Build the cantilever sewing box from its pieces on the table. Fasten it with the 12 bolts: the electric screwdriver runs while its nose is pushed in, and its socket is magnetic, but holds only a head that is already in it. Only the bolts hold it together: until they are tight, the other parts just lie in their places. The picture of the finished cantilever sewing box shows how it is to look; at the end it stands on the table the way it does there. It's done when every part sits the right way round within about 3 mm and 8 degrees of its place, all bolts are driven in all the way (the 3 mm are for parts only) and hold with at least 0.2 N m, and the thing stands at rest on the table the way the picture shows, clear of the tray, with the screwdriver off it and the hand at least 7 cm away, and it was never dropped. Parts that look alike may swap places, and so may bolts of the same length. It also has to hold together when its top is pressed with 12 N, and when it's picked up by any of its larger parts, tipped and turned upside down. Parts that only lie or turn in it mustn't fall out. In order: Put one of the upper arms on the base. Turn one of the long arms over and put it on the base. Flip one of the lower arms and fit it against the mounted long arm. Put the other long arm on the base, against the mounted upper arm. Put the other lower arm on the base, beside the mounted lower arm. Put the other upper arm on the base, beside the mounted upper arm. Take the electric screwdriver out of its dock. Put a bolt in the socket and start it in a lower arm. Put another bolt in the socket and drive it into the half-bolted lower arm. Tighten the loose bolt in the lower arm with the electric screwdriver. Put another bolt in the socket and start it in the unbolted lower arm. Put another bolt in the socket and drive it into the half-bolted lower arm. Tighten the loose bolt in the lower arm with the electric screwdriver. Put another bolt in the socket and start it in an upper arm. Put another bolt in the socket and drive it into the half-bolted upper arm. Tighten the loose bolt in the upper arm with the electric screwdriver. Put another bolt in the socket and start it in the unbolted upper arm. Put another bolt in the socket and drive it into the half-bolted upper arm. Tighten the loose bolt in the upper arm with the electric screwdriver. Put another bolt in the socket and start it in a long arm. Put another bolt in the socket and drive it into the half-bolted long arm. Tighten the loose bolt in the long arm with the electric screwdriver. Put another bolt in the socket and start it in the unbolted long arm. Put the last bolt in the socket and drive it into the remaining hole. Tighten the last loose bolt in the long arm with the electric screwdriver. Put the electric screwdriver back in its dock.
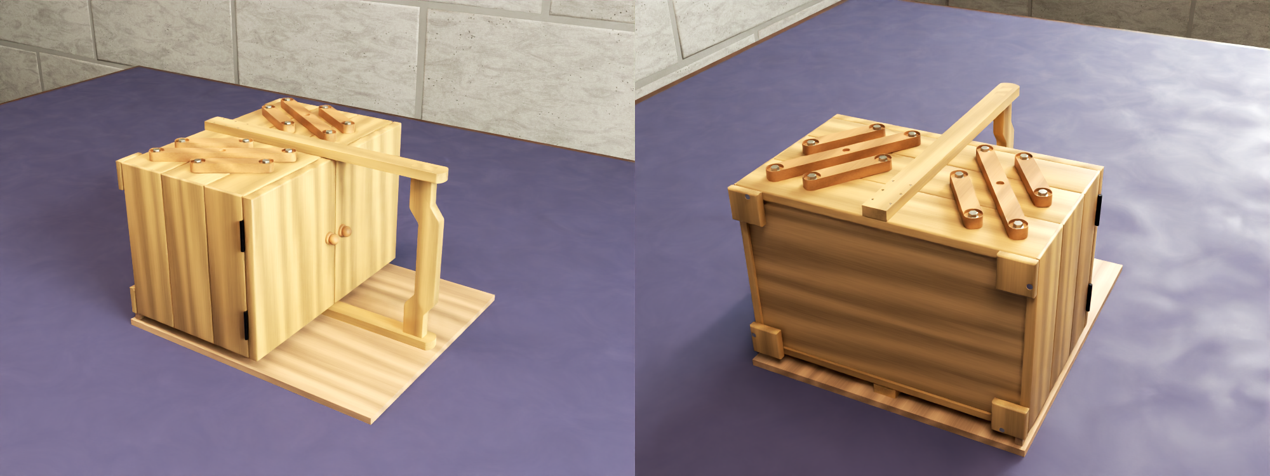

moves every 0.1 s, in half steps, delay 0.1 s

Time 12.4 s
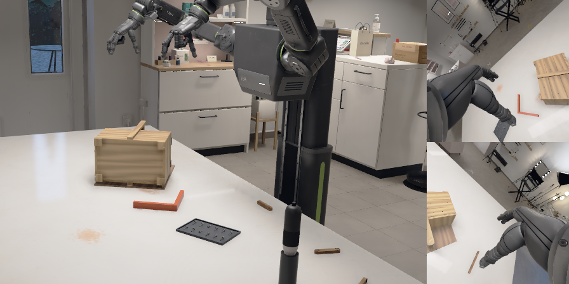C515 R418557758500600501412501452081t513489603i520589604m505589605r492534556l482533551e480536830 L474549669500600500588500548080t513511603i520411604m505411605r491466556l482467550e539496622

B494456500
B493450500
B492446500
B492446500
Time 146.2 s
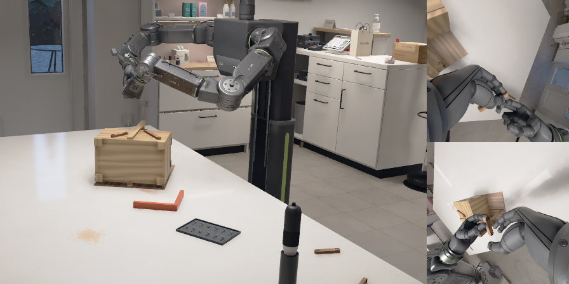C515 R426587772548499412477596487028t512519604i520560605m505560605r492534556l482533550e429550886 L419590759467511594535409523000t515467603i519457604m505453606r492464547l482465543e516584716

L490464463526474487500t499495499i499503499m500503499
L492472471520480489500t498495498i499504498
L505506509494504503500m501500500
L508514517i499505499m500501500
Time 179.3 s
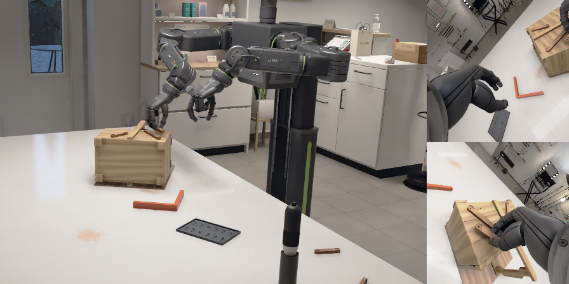C515 R455614702500600500413499452008t514527605i521547606m505548605r492536547l482535543e458550785 L493591647500600499595500532028t512481604i520440605m506440605r492467555l482467550e590551663

Le497496500
hold
hold
R503500503
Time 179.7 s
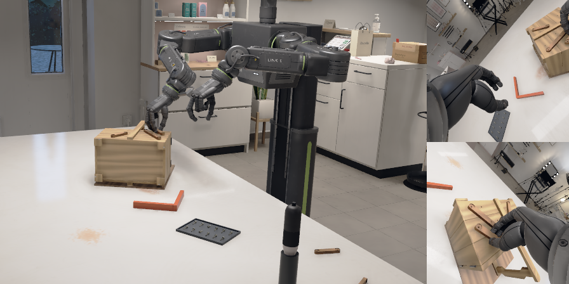C515 R455615702500600500413499452008t513527605i521546606m505548605r492536547l482535543e458551785 L493591647500600499595500532028t512481604i520440605m506440605r492467555l482467550e590550663

hold
Rt502513496
hold
hold
R501500501
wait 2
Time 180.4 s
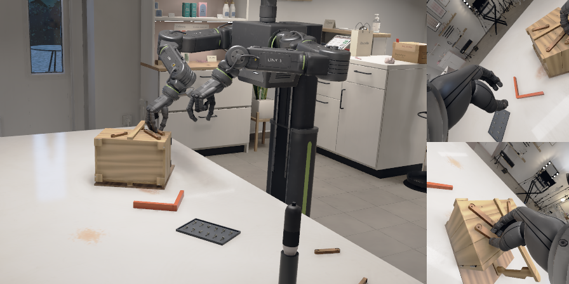C515 R455615702500600499413499452008t513527605i521546606m505548605r492536547l482535543e458551785 L493591647500600499595500532028t512481604i520440605m506440605r492467555l482467550e590550663

R501502504
hold
R501502504
hold
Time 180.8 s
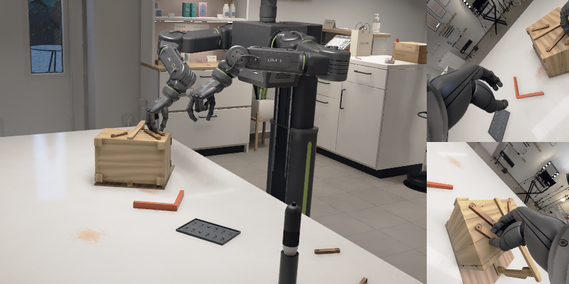C515 R455616702500600499413499451008t513527605i521546606m505548605r492536547l482535543e458551785 L493591647500600499595500532028t512481604i520440605m506440605r492467555l482467550e590550663

R501502501
hold
R500502503
R500498503
hold
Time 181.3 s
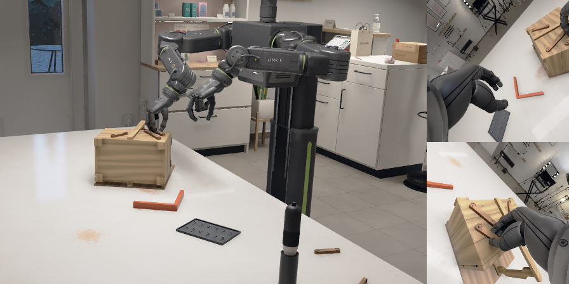C515 R455616702500600499413499451008t513527605i521546606m505548605r492536547l482535543e458552785 L493591647500600499595500532028t512481604i520440605m506440605r492467555l482467550e590550663

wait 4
Rt501507498i499496499m500497499
Rt500501500i500499500m500499500
Rt500499500i500501500m500501500
Rt500499500i500502500m500502500
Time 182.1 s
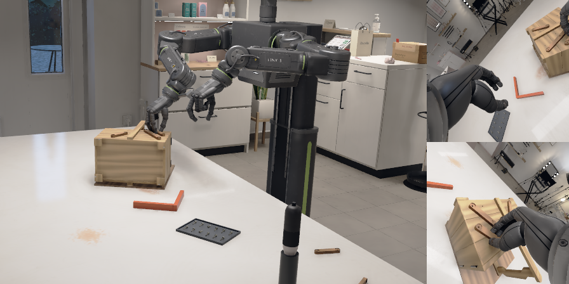C515 R455616702500600499413499452009t513526605i521547606m506548605r492536547l482535543e458552785 L493591647500600499595500532028t512481604i520440605m506440605r492467555l482467550e590550663

Rt500498500i500503500m500503500
Rt500497500i500506500m500504500r500499502l500499501
Rt500499500i500506500r500499503l500499502
Rt500501500r500499504l500499503
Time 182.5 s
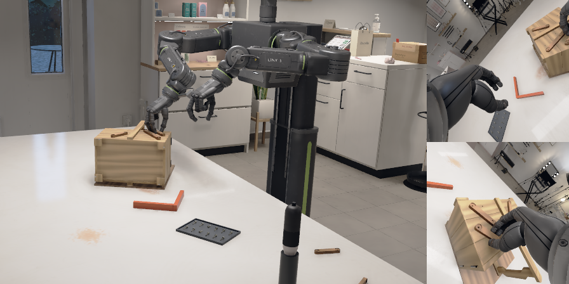C515 R455616702500600499413499452016t513523605i521551606m506552605r492535548l482534544e458552785 L493591647500600499595500532028t512481604i520440605m506440605r492467555l482467550e590550663

Rr500499503l500499503
hold
Rr500500501
hold
Rt500501499
hold
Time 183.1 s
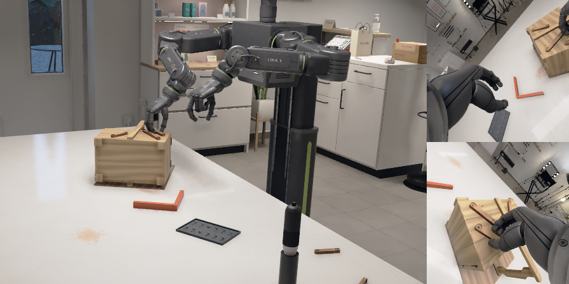C515 R455616702500600499413499452016t513525605i521554606m506553605r492534552l482533547e458552785 L493591647500600499595500532028t512481604i520440605m506440605r492467555l482467550e590550663

hold
Rr500500501l500500501
Ri499499499r500500502
R501496504r500500503l500500502
R501492504
R501486504
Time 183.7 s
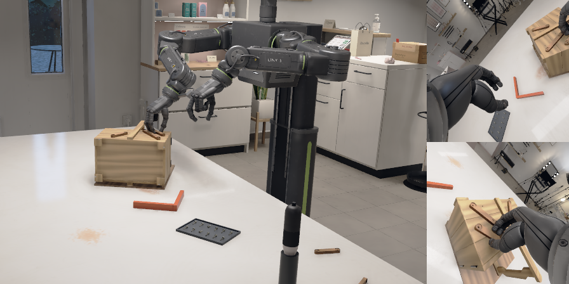C515 R455616702500600499413499452015t513525604i520553605m506553605r492534554l482533549e458551785 L493591647500600499595500532028t512481604i520440605m506440605r492467555l482467550e590550663

R501478504l500500501
R495468513e493472507
R485458531r500500501e484452521 Le497502500
R479456545
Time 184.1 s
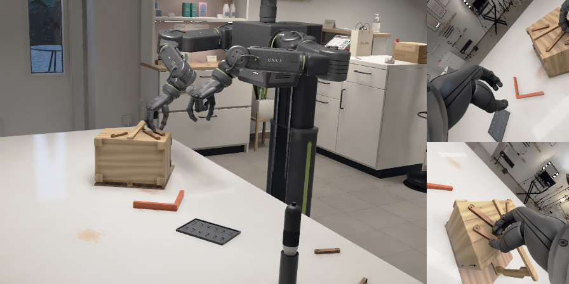C515 R455612703499600499413499451015t513525604i520553605m506553605r492534555l482533550e457548787 L493591647500600499595500532028t512481604i520440605m506440605r492467555l482467550e590551663

R476458550
R479472542
R487484527
hold
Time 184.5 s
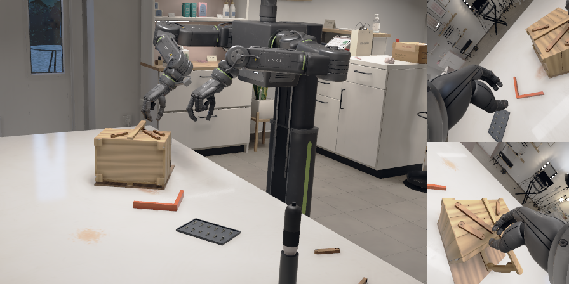C515 R451606709499600499413499452015t513525604i520553605m506553605r492534556l482533550e453542793 L493591647500600499595500532028t512481604i520440605m506440605r492467555l482467550e590550663

hold
hold
hold
hold
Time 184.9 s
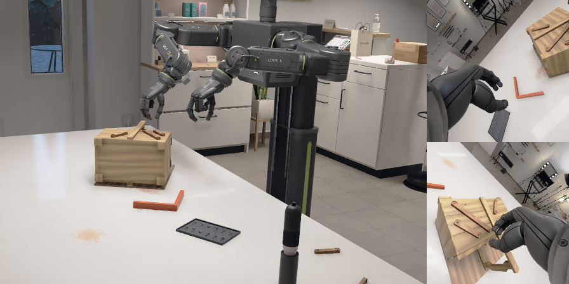C515 R451606710500600499413499451015t513525604i520553605m506553605r492534556l482533550e453542794 L493591647500600499595500532028t512481604i520440605m506440605r492467555l482467550e590550663

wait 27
R500498508
R495498518500502500500
R488500539t500499500i500501500m500501500e486492529
R479500562500504500500
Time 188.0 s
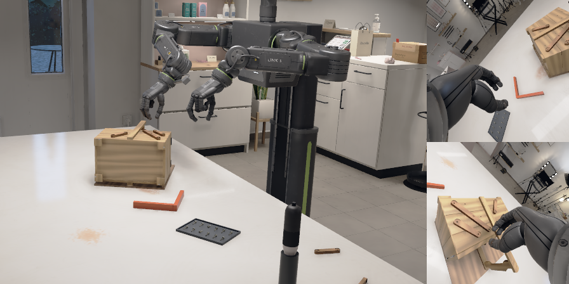C515 R450606711500600499412499452015t513525604i520553605m506553605r492534556l482533550e452542796 L493591647500600499595500532028t512481604i520440605m506440605r492467555l482467550e590550663

R471502585500504500500t500498500m500502500e476462564
R462502608500506500500e475452581
R458504622501506499500i500501500 Le497496500
R457506629501508499500
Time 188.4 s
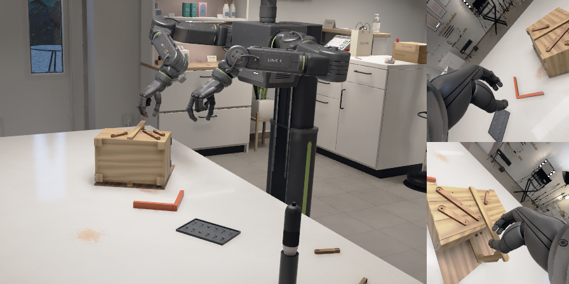C515 R445607725499600499411499454018t513524604i520554605m506555605r492534556l482533550e448536808 L493591647500600500595500532028t512481604i520440605m506440605r492467555l482467550e590551663

R457506629501508499500t500499500i500502500m500501500
R458512630501508499500
R457518629501506499500e493502617
R455524628501506499500
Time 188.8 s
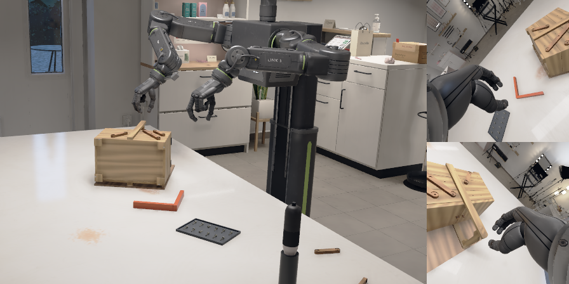C515 R438608746500600499409499458021t513523604i520556605m506556605r492534556l482533550e445535828 L493591647500600500595500532028t512481604i520440605m506440605r492467555l482467550e590550663

R457528626501506499500m500501500
R457530626501508499500e514514614
R458532625500508500500t500499500i500501500 Le496498498
R458532625500508500500e528534617
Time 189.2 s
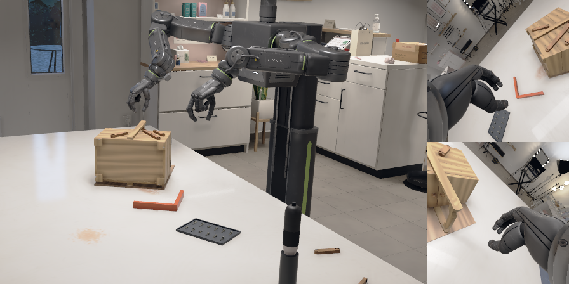C515 R431613766500600499408500461021t513523604i520556605m506557605r492534556l482533550e446537847 L493591647500600500595500532028t512481604i520440605m506440605r492467555l482467550e590551663

R460532626500508500500m500501500
R461534628e545548617
R461534628501506501500t500499500
R458536628501506501500
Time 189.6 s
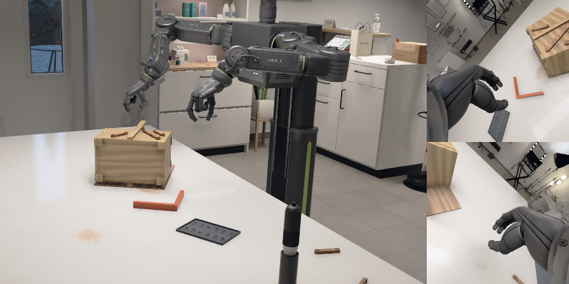C515 R424618786500600499407500464023t513522604i520557605m506558605r492534556l482533550e453543866 L493591647500600499595500532028t512481604i520440605m506440605r492467555l482467550e590550663

R457536626501508501500i500501500
R457536626500508500500e559528579
R457536626500508500500t500499500m500501500 Le497500500
R458534628500508500500e556520562
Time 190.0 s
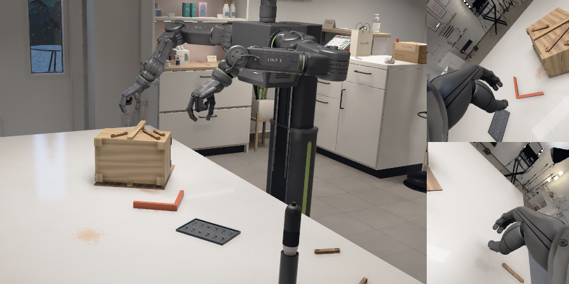C515 R416624806500600499405500468024t512521604i520558605m506558605r492534556l482533550e462548880 L493591647500600499595500532028t512481604i520440605m506440605r492467555l482467550e590551663

R457532626i500501500 Le497496500
R457532626501506501500t500499501e547514544
R457532626501508501500t500499501m500501500 Le497494500
R457534626500508500500e535512528
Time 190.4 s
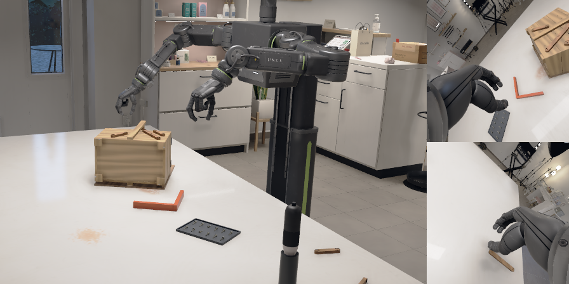C515 R409630827500600499404500472026t512520604i520559605m506559605r492534556l482533550e470549888 L493591647500600499595500532028t512481604i520440605m506440605r492467555l482467550e590551663

R457532626500508500500t500499500 Le499496499
R458534625501508501500
R460532618501508501500i500501500
R463528609
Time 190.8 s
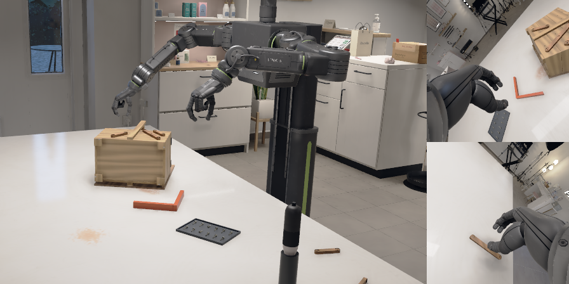C515 R402636847500600499403500476028t512519605i520559605m506560605r492534556l482533550e474550891 L493591647500600499595500532028t512481604i520440605m506440605r492467555l482467550e590550663

R469522590501506501500
R477516566
R486510541
R494504522
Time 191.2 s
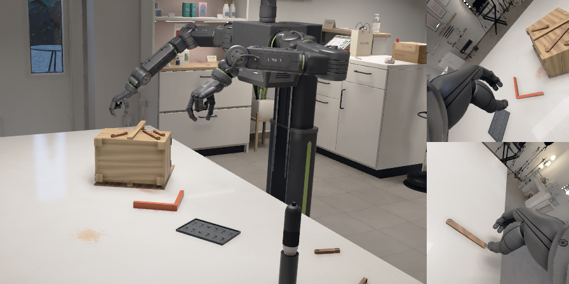C515 R397640861500600500402500478028t512519605i520560605m506560605r492534556l482533550e474551891 L493591647500600499595500532028t512481604i520440605m506440605r492467555l482467550e590550663

hold
hold
hold
hold
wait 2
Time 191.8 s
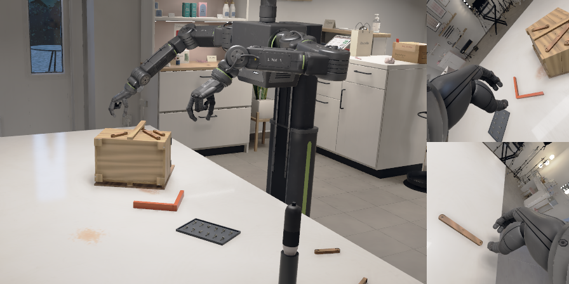C515 R396640863500600500402500479028t512519605i520560605m506560605r492534556l482533550e473551891 L493591647500600499595500532028t512481604i520440605m506440605r492467555l482467550e590550663

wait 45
R503502497
R505506490
R508516479500498500500
R512528464
R517542454500496500500
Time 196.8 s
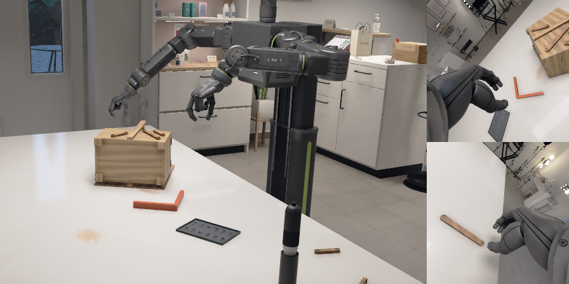C515 R396642861500600500402500478028t512519605i520560605m506560605r492534556l482533550e472551889 L493591647500600499595500532028t512481604i520440605m506440605r492467555l482467550e590550663

R517552448500496500500
R517554451
R514550462500496500500
R511540476
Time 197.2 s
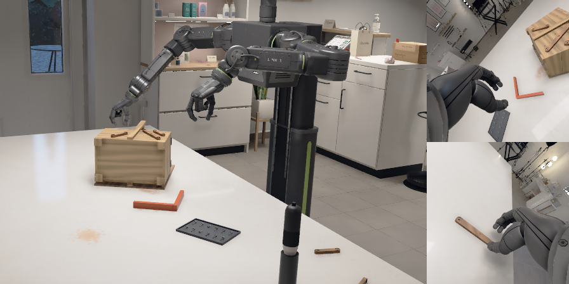C515 R399650853500600500403500477028t512519605i520560605m506560605r492534556l482533550e468555885 L493591647500600499595500532028t512481604i520440605m506440605r492467555l482467550e590550663

R507528487
R504516496
R503508500
hold
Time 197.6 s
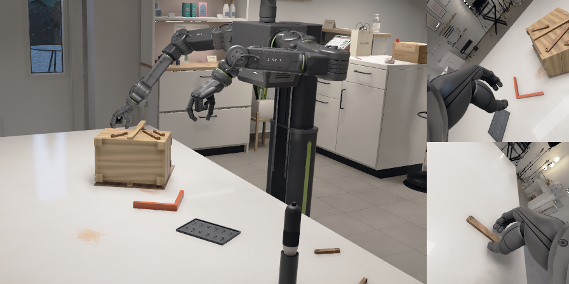C515 R400655851500600500403500475028t512519605i520560605m506560605r492534556l482533550e466557884 L493591647500600499595500532028t512481604i520440605m506440605r492467555l482467550e590550663

hold
hold
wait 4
R500502500
hold
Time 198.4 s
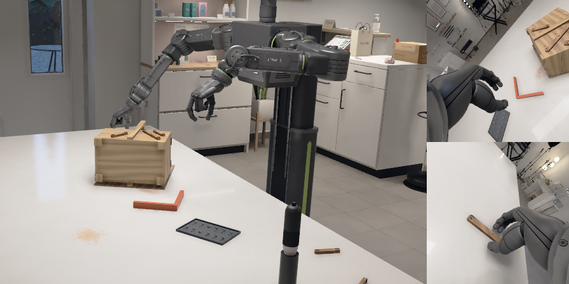C515 R400655851500600500403500475028t512519605i520560605m506560605r492534556l482533550e466557883 L493591647500600499595500532028t512481604i520440605m506440605r492467555l482467550e590550663

R501504499
R503502500
R503502500
R501502501
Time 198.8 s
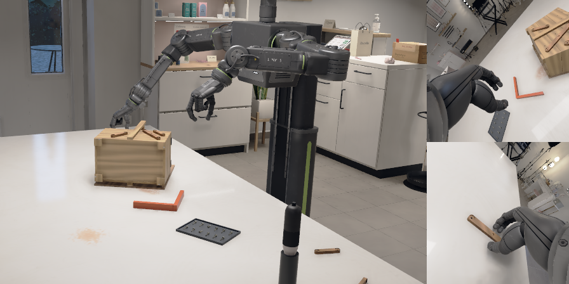C515 R400656851500600500403500475028t512519605i520560605m506560605r492534556l482533550e466558883 L493591647500600499595500532028t512481604i520440605m506440605r492467555l482467550e590550663

R501504501
hold
hold
R500504500
hold
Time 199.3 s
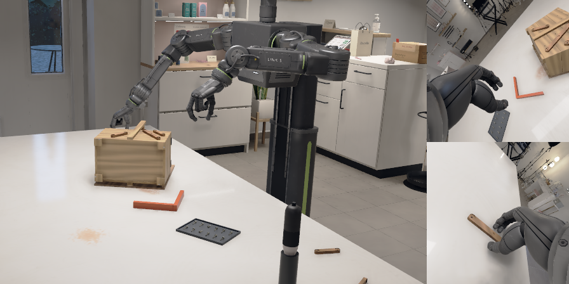C515 R400656851500600500403500475028t512519604i520560605m506559605r492534556l482533550e466558883 L493591647500600499595500532028t512481604i520440605m506440605r492467555l482467550e590550663

R501500501t501500500
hold
Rm499501500
Rt501499500
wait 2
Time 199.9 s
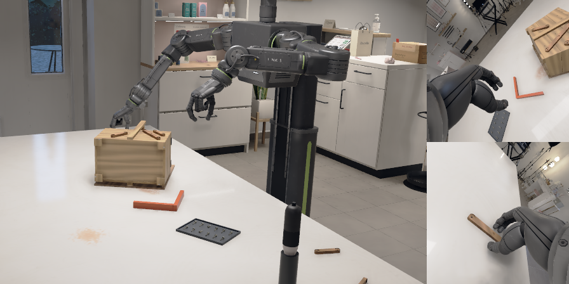C515 R400656851500600500403500475029t512519604i520560605m505560605r492534556l482533550e466558883 L493591647500600499595500532028t512481604i520440605m506440605r492467555l482467550e590550663

Rt501501500i500499500m501499500
Rt500504500i500496500m501495500
hold
Rt500505500i500496500m500495500
R500500500t500505500i500496500m500495500
Rt500505500i500496500m500495500
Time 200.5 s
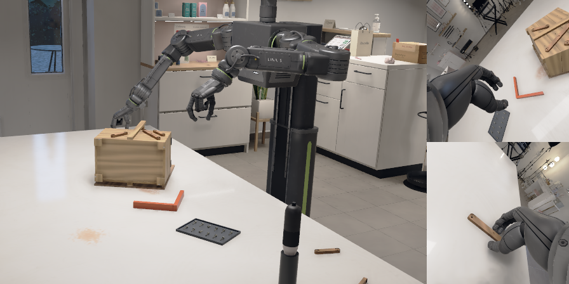C515 R400656851500600500403500475021t512521605i520556605m506555605r492534556l482533550e466558883 L493591647500600499595500532028t512481604i520440605m506440605r492467555l482467550e590550663

Rt500505500i500496500m500495500
R500500500t500506500i500496500m500495500
Rt500506500i500496500m500495500
Rt500507499i500495500m500495500
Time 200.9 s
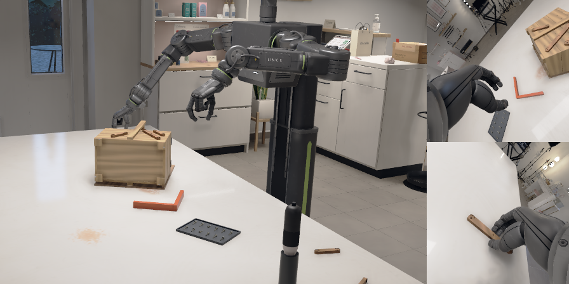C515 R400656851500600500403500475012t512525605i520551605m506549605r492534556l482533550e466558883 L493591647500600499595500532028t512481604i520440605m506440605r492467555l482467550e590550663

Rt501503499i500495500m500499500
Ri500495500
Rt501508498i499499499m499497498r500500499
Rt501513497i499498499m499494498r500500498l501500499
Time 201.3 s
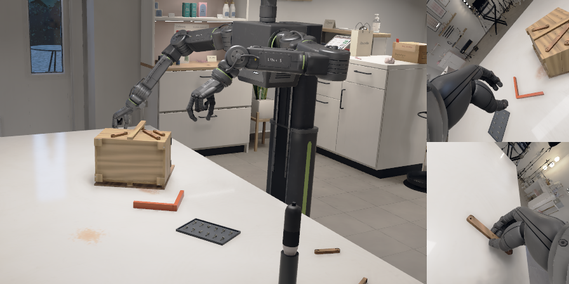C515 R400656851500600500403500475010t512525605i520547606m506548606r492534556l482533550e466558883 L493591647500600499595500532028t512481604i520440605m506440605r492467555l482467550e590550663

Rt502517495i499496497m499493497r500500497l501500498
hold
Rt501515496i499494498r500500498l501500498
Rt501514496r500500498l500500498
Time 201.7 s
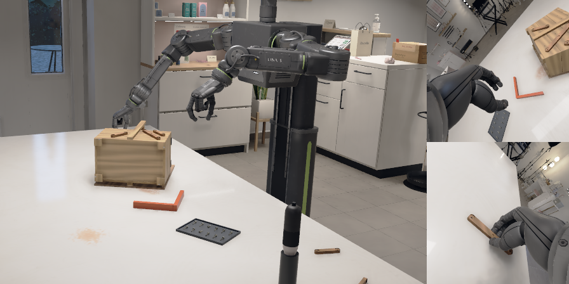C515 R400656851500600500403500475008t512527605i520548605m505547606r492534553l483533548e466558883 L493591647500600499595500532028t512481604i520440605m506440605r492467555l482467550e590550663

Rr500500498
Rr500500498l500500498
Rr500500498
Rr500500498l500501498
Rr500500498
hold
R501494501r500501498l500501499
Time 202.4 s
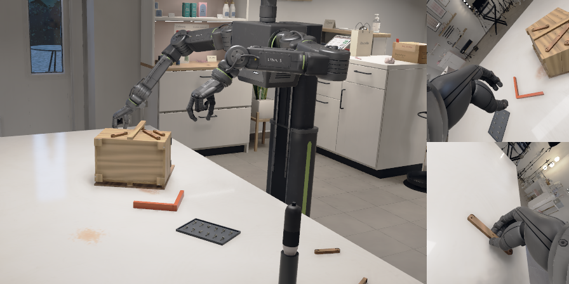C515 R400656851500600500403500475008t512527605i520548605m505547606r492534549l482534544e466558883 L493591647500600499595500532028t512481604i520440605m506440605r492467555l482467550e590550663

R501486501
R500470500t500514496l500501499
R499456496499502501500r499501499
R489442486499508501500
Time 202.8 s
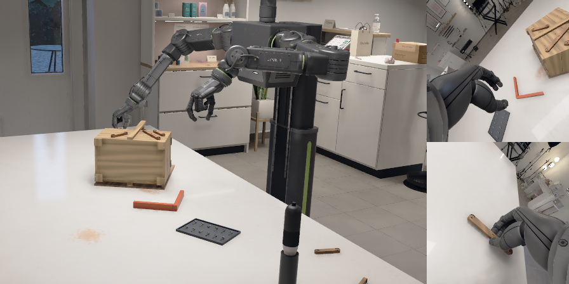C515 R399653851500600500403500476008t512527605i520548605m505547606r492535547l482535543e467556884 L493591647500600499595500532028t512481604i520440605m506440605r492467555l482467550e590550663

R478432471497516500500
R463424452499526499500r500501500
R452422435500536500500
R443420422500542500500
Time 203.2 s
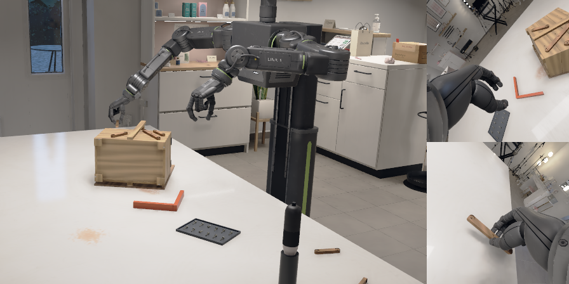C515 R394641844500600499401500488008t512527605i520548605m505547606r491536547l482535543e466553884 L493591647500600499595500532028t512481604i520440605m506440605r492467555l482467550e590550663

R436418418500546500500e444484438
R432416416500548500500
R430416415500548500500
R430418415501548501500
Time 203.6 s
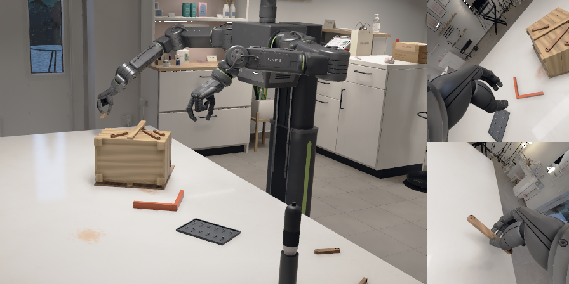C515 R383628831500600499401500515008t512527605i520548605m505547606r492536547l482535543e457550873 L493591647500600499595500532028t512481604i520440605m506440605r492467555l482467550e590550663

R429420413501548501500
R426420413501550501500
R429420413500550500500
R434424419500546500500
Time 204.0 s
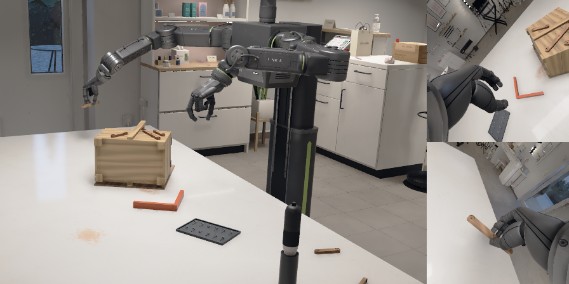C515 R370615817500600499409500541008t512527605i520548605m505547606r492536547l482535543e448548854 L493591647500600499595500532028t512481604i520440605m506440605r492467555l482467550e590550663

R443432428501540501500
R456448445501532501500
R471462461501522501500
R485478478i498494497
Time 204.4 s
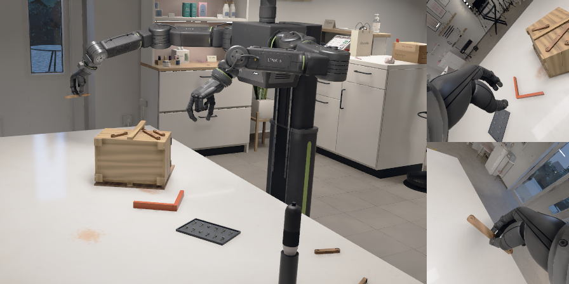C515 R362606806500600500419501558007t512527605i520548605m505547606r492536547l482535543e444548835 L493591647500600499595500532028t512481604i520440605m506440605r492467555l482467550e590550663

R495488491501506501500
hold
hold
hold
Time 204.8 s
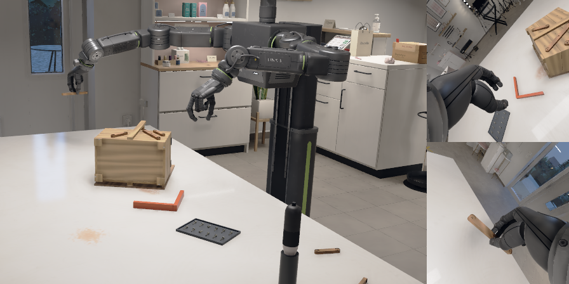C515 R361604805500600500420500561007t511527605i519548605m505547606r492536547l482535543e444548831 L493591647500600499595500532028t512481604i520440605m506440605r492467555l482467550e590550663

hold
R503500503 B500501500
B500505500
B500512500
B500520500
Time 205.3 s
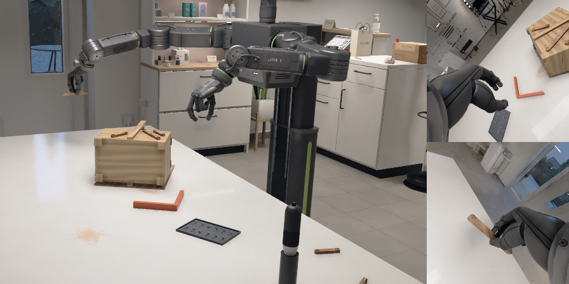C515 R362605803500600500420500561007t511527605i519548605m505547606r492536547l482535543e445548829 L493591646500600499595500532028t512481604i520440605m506440605r492467555l482467550e591550661

B500528500
B500535500
B499542500
Ri500494498 B499547500
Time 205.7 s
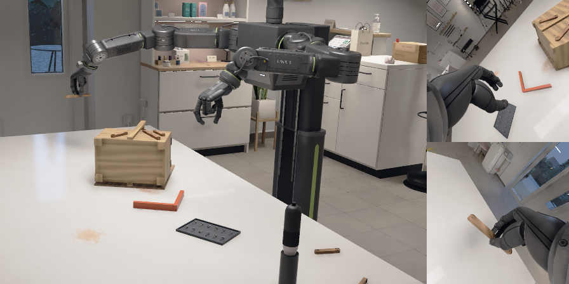C515 R369605790500600500420500561007t511527605i519548605m505547606r492536547l482535543e452548817 L501591632500600499595500532028t512481604i520440605m506440605r492467555l482467550e598550648

B500552500
Rt501514495 B500557500
B499561500
B499564500
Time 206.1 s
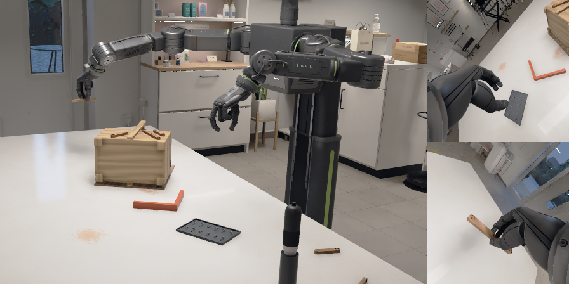C515 R381605769500600500420500561007t511527605i520548605m505547606r492536547l482535543e464548796 L513591611500600499595500532028t512481604i520440605m506440605r492467555l482467550e610550627

B500566500
B500567499
B500567499
Ri498494498 B499567500
